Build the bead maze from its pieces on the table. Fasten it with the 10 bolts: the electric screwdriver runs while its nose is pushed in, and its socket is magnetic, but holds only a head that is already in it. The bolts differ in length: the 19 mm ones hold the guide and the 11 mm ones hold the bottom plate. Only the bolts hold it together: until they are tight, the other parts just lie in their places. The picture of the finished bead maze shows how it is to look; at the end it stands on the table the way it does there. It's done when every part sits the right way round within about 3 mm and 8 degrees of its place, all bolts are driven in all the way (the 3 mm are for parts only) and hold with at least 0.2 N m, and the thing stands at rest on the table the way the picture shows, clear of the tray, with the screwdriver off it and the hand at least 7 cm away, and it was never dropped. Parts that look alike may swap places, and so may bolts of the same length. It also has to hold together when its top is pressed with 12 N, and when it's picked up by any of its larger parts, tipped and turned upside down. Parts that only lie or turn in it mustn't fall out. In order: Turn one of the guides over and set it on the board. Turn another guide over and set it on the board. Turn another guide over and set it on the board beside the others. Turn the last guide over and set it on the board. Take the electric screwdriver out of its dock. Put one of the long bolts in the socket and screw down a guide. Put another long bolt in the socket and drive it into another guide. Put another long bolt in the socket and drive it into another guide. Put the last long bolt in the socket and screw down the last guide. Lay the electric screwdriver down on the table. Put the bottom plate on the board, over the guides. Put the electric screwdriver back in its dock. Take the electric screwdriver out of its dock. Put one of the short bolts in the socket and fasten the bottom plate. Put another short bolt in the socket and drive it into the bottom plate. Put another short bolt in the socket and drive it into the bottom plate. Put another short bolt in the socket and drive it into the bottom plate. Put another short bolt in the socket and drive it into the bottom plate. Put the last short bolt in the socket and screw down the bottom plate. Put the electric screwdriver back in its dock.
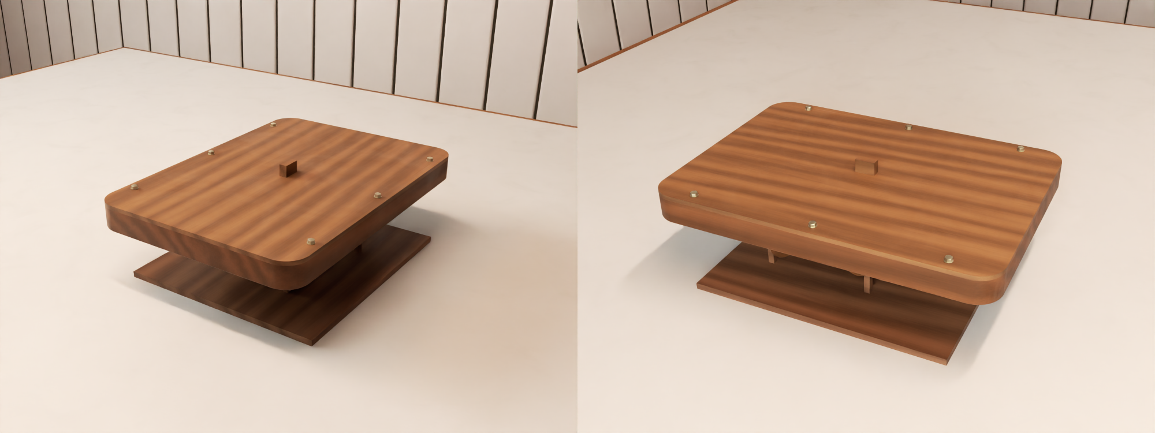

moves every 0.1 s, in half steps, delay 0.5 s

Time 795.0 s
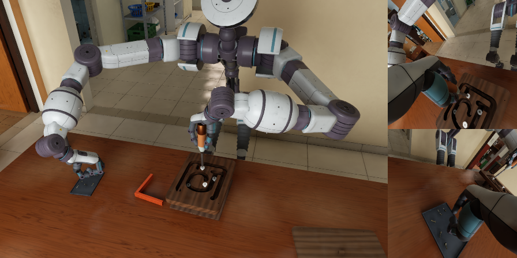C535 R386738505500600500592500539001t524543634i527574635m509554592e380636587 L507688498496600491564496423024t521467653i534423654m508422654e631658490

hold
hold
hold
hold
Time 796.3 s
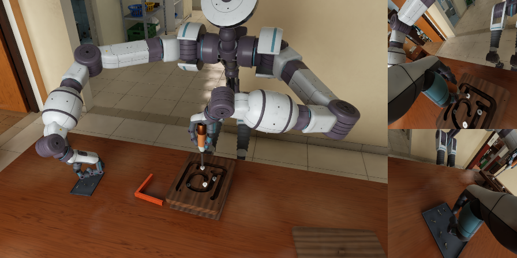C535 R386738505500600500592500539001t524543634i527574635m509554592e380636587 L507688498496600491564496423024t521467653i534423654m508422654e631658490

L494498505
L495500504
L495504504
L496506502
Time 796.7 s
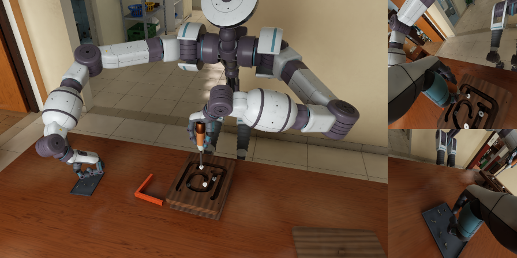C535 R386738505500600500592500539001t524543634i527574635m509554592e380636587 L506688499496599490564495423024t521467653i534423654m508422654e630657489

L496508502
L496506502
L497506504
L499506503
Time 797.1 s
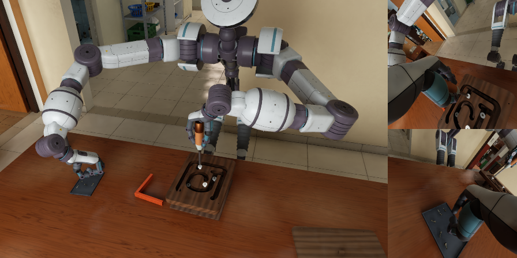C535 R386738505500600500592500539001t524543634i527574635m509554592e380636587 L505688500495599490564495423024t521467653i534423654m508422654e629657489

L499506503
L498504501t500473492
L498502501
L498502501
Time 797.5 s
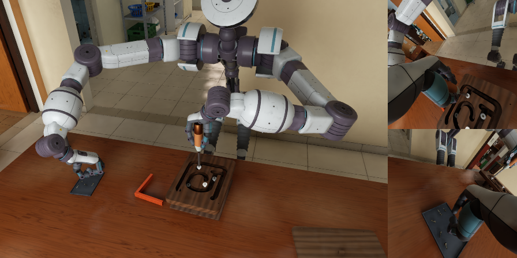C535 R386738505500600500592500539001t524543634i527574635m509554592e380636587 L504690501495599490564495423024t521467653i534423654m508422654e628658489

L496500502
hold
L498498501
L498500501
